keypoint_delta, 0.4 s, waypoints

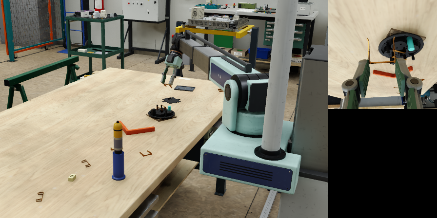R 28 588 2069, -28 84 -46, 85 -1 -53, 36. Base. Camera 1488, 1 34 94, 100 -2 0

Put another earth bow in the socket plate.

R509533449435444504402444483
